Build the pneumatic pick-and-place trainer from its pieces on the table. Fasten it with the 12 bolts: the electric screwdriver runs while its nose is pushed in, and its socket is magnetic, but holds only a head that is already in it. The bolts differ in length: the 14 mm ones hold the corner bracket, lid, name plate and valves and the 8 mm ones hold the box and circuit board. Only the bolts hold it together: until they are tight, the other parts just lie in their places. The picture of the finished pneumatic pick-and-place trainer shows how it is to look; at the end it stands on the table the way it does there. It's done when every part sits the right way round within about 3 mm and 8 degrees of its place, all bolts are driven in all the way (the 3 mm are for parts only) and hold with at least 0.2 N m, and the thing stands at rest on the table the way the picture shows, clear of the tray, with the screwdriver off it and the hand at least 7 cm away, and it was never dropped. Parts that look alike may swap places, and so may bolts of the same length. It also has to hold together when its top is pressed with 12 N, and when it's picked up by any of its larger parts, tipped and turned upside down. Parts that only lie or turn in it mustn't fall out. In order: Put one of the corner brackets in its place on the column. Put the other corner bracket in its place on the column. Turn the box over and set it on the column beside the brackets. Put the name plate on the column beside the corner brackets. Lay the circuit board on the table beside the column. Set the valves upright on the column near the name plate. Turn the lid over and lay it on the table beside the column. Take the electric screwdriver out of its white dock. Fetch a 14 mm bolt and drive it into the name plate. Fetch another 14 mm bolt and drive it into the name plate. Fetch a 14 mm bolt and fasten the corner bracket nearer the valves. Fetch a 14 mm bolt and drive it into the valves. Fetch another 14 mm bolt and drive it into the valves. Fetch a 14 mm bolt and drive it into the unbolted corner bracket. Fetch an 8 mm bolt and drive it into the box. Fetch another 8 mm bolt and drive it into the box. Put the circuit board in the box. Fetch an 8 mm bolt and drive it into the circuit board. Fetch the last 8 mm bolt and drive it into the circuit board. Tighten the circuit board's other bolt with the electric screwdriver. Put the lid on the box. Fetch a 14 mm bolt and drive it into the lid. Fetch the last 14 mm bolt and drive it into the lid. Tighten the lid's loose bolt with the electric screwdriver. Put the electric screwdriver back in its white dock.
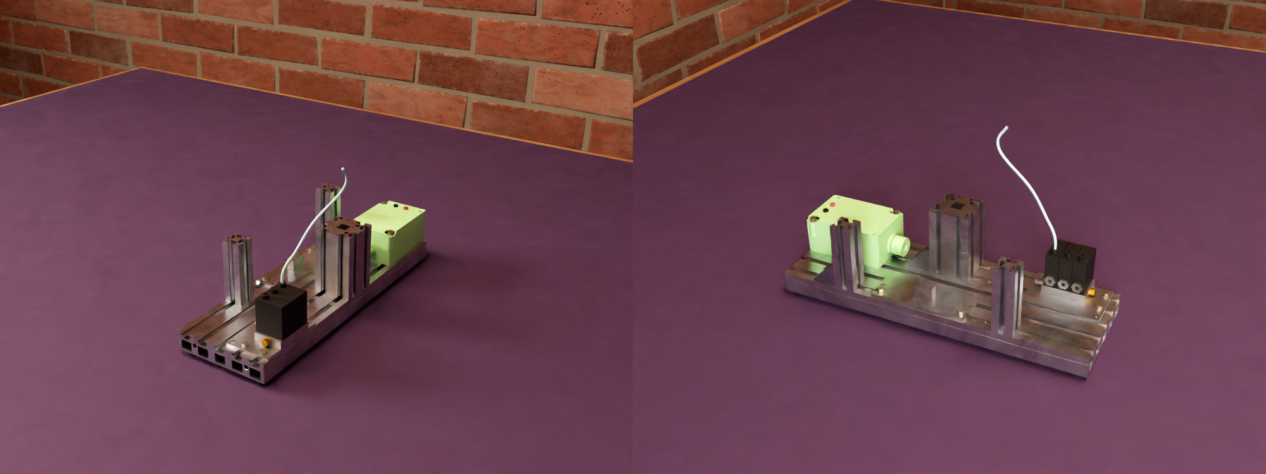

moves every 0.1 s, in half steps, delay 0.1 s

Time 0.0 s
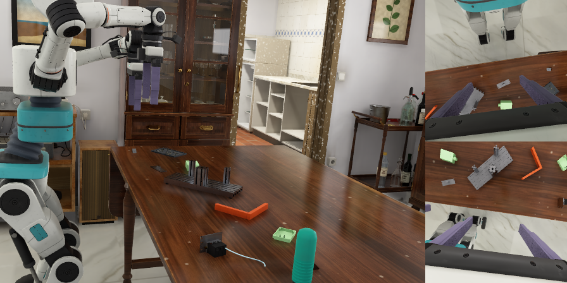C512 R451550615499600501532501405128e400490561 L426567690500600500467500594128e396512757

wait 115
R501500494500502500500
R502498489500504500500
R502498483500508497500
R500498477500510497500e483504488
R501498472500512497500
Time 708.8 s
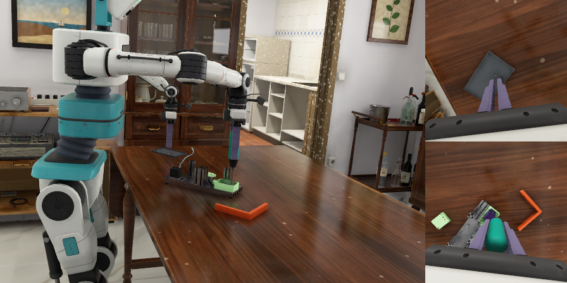C512 R525597630500600501507501400037e486518566 L455625773499600499516500401008e392518767

hold
R500496500
hold
hold
hold
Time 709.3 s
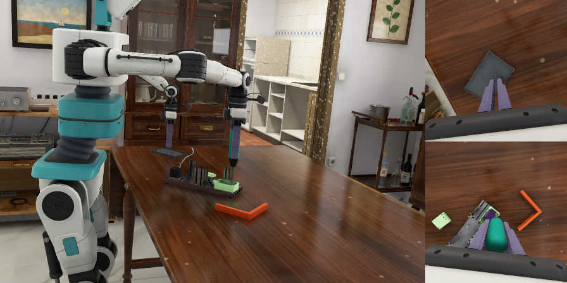C512 R525596630500600501507501400037e486517567 L455625773499600499516500401008e392518767

hold
hold
R499498498
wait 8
R500500500
R500504500
R500508500
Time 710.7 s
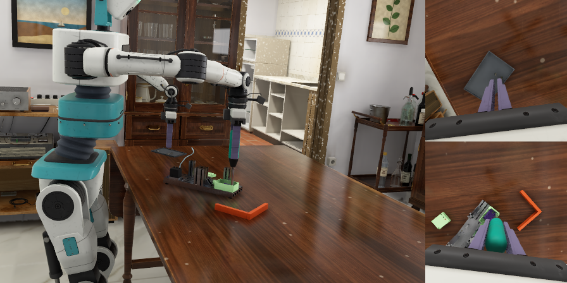C512 R525596630500600501507501400037e486518566 L455625773499600499516500401008e392518767

R501506502
R501508502
hold
hold
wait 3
R500506500
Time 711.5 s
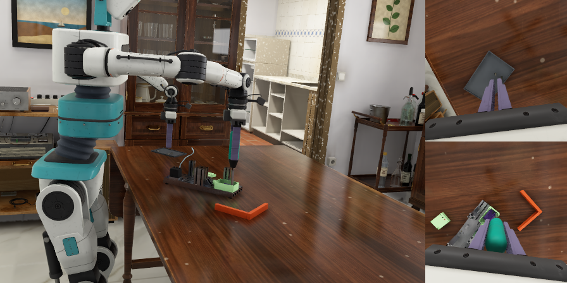C512 R525597630500600500507500400037e486518567 L455625773499600499516500401008e392518767

hold
hold
hold
R502504499
hold
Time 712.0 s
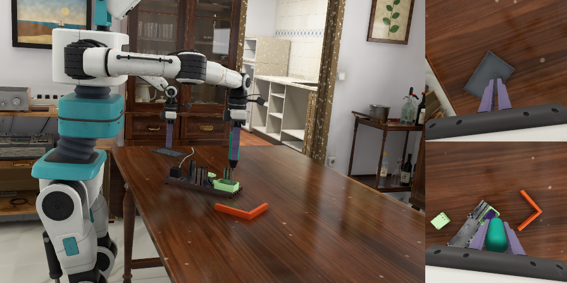C512 R525597630500600501507501400037e486518567 L455625773499600499516500401008e392518767

R502506499
hold
R503506500
hold
R501506502
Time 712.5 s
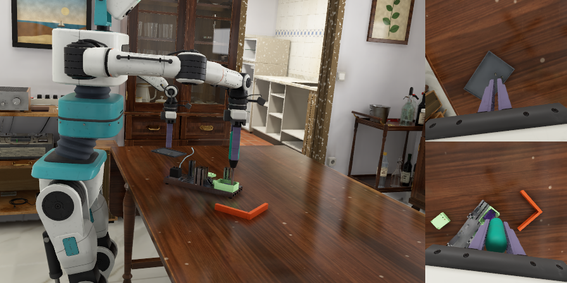C512 R525597630500600501507501400037e486518567 L455625773499600499516500401008e392518767

hold
hold
R498504501
hold
hold
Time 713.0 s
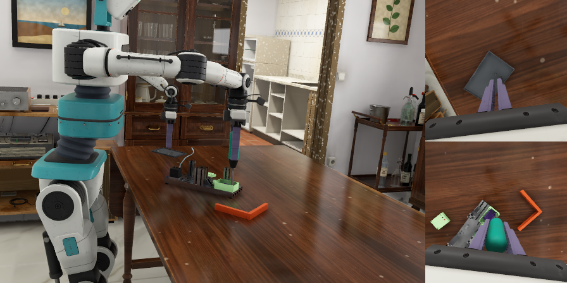C512 R525597630500600500507500400037e486518567 L455625773499600499516500401008e392518767

R499506498
R500506497
hold
R502504499
hold
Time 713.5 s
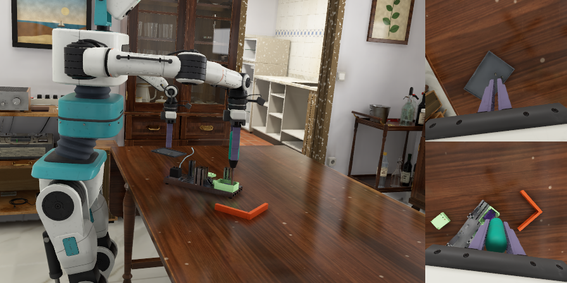C512 R525597630500600501507501400037e486518567 L455625773499600499516500401008e392518767

R503506500
hold
R502504503
hold
R500500500
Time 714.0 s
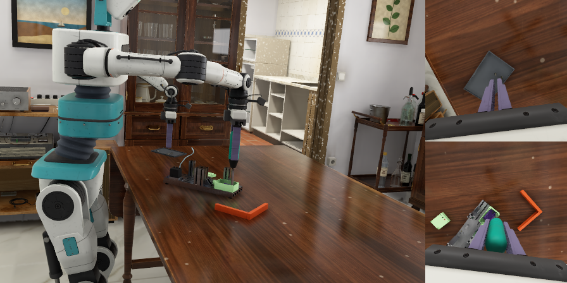C512 R525597630500600500507500400037e486518567 L455625773499600499516500401008e392518767

R499500498
hold
hold
R500500500
hold
hold
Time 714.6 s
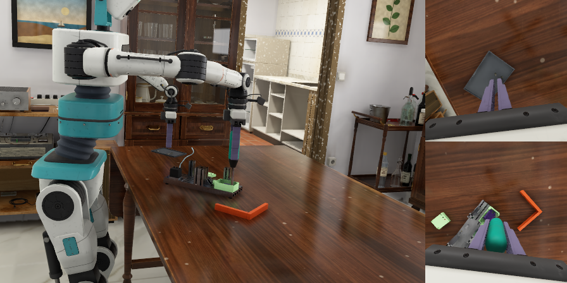C512 R525597630500600501507501400037e486518567 L455625773499600499516500401008e392518767

hold
hold
hold
hold
hold
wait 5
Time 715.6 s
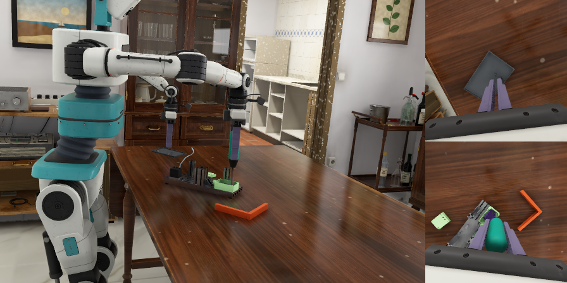C512 R525597630500600501507501400037e486518566 L455625773499600499516500401008e392518767

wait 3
R500494500
R500480500
R500464500
R500454500
R500464500
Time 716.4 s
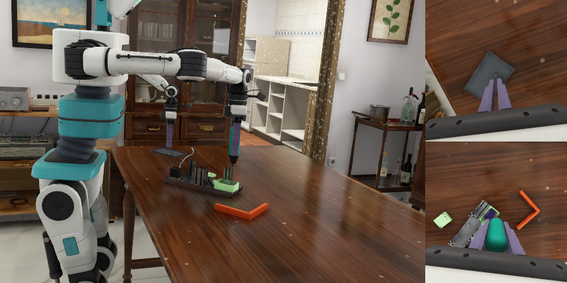C512 R525592630500600501507501400037e485516566 L455625773499600499516500401008e392518767

R500480500
hold
hold
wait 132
L500504500500500500492
L502512499500498500500
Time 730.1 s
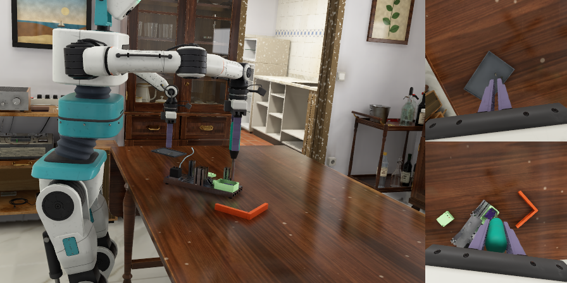C512 R525589630500600501507501400037e485514566 L455625773499600499516500401008e392518767

L502522499502496499500
L502530499502496499500
L503530500500496500500
L507520502
L511508502
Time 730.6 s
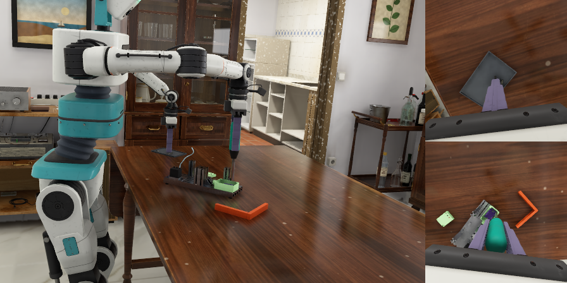C512 R525589630500600501507501400037e485514566 L456631773499600500519500402000e395520767

L511498502
L508488501500500500514
L500472500500500500508
L492464499500500500509
L492468499
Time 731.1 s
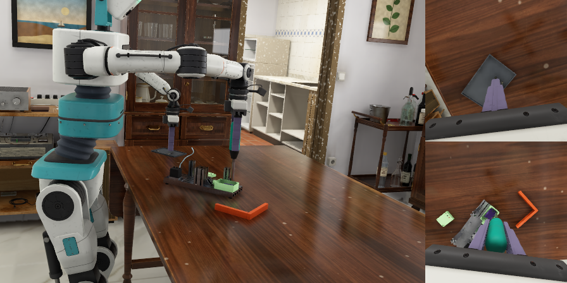C512 R525589630500600501507501400037e485514566 L458628773500600500519500402000e395520767

L494480499
L497490500
hold
hold
hold
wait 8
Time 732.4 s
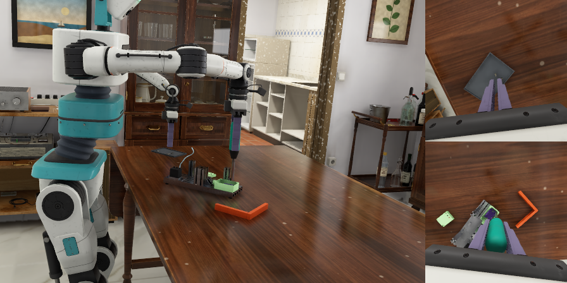C512 R525589630500600501507501400037e485514566 L457624773499600500519500402008e392518767

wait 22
L500502500500506500500
L498504501500512500500
L498504501500516500500
L497504500500516500500
hold
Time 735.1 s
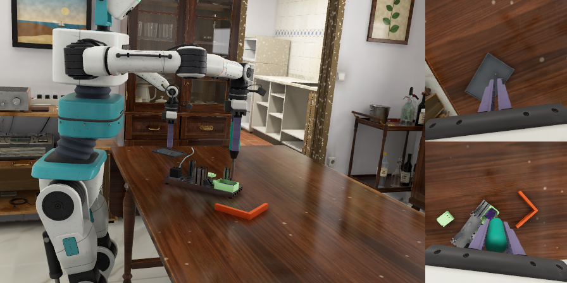C512 R525589630500600501507501400037e485514566 L456625773499600500510500400008e392518767

L498500501
hold
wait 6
L500500500500502500500
hold
hold
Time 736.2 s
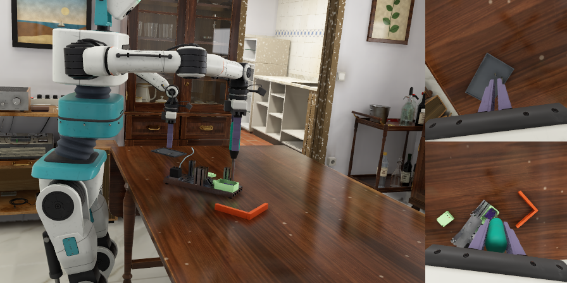C512 R525589630500600501507501400037e485514566 L456625773499600500507500400008e392518767

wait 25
L500506500
L503514500
L503526500
L504536499
L503532500
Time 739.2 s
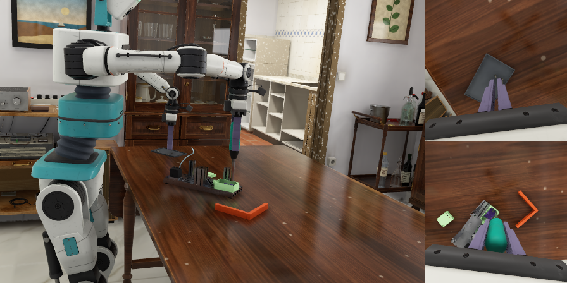C512 R525589630500600501507501400037e485514566 L457628773499600500507500400008e394520767

L500522500
L500510500
hold
L500502500
L500502500500500500492
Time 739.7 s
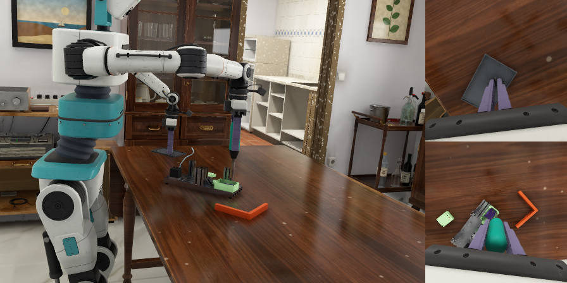C512 R525589630500600501507501400037e485514566 L457633773499600500507500400008e397521767

hold
hold
hold
hold
hold
hold
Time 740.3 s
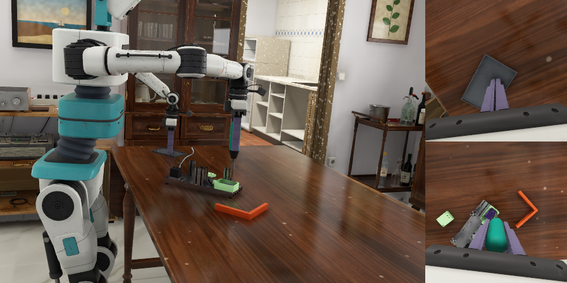C512 R525589630500600501507501400037e485514566 L457633773500600500507500400002e397521767

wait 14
L500500500
L502490499
R500496500 L505480494499504498500
L511480479499514496500
L520484460498526494500
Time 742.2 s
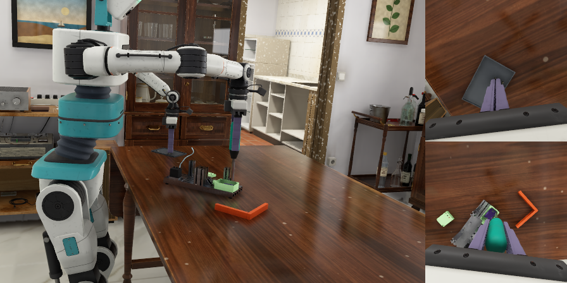C512 R525589630500600501507501400037e485514566 L458630772500600499504499400002e396521767

L529486443497536492500
R500496500 L538488428494546489500
R497490502 L544488416493554488500
R492484509504502499500 L545486408492558486500
R479486521512504499500 L547486404490560487500
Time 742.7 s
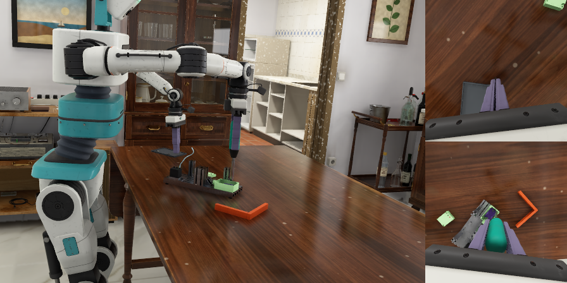C512 R524588630500600501507501400037e485513566 L467627753508599494463497407002e397521767

R463490533520506500500 L546486402488560487500
R448492547527510499500 L546486402485558486500
R436490558532514499500 L546484402482558486500
R431490565534514499500 L543484402479558489500
R430490566537514499500 L541484401477558490500e557520489
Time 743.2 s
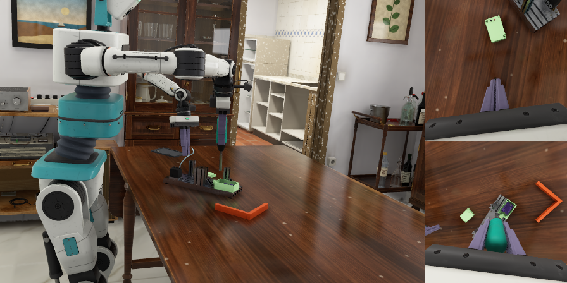C512 R511585642504597524498524403037e484515557 L480622726512596474418495442002e406526767

R428490567537514499500 L541484401474558489500
R430490566537512499500 L540482404473558491500
R437490563534512499500 L535482408474556492500
R448494554528510501500 L530484414476550491500
R464508545520506500500 L527488429480542493500e563524470
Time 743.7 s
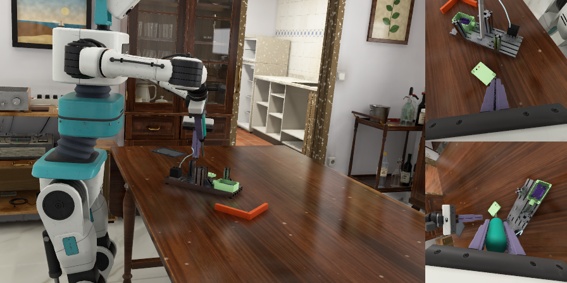C512 R493583660510584554487555417037e483521550 L490618700498586448400495494002e424534761

R481518537513504500500 L520492447484532495500
R495520526 L515492466489520496500
R501516514 L507494480493512498500
hold
R500500500
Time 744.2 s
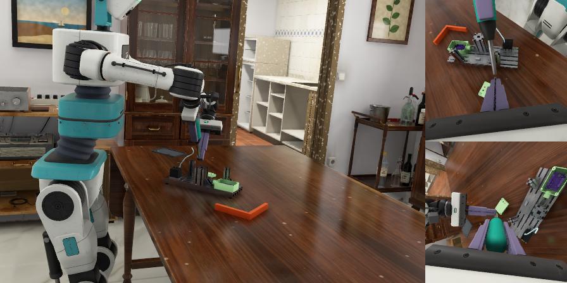C512 R490588668511579560485561422037e483527553 L494616690488579440402499518002e436538755

hold
hold
hold
hold
L500498500
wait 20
R500498500
R501500504
R503504508
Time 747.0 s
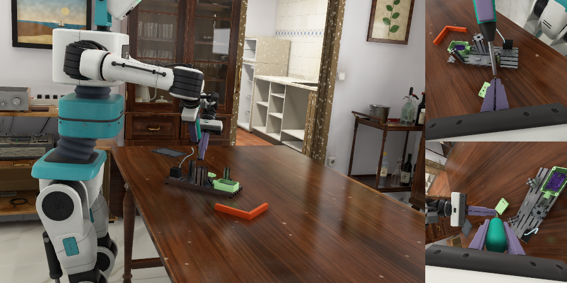C512 R490588668511579560485561422037e483528553 L494616690489579440402499517002e436539755

R502504506
R502502503
R501500502 L500500500
R500500503
R500502503
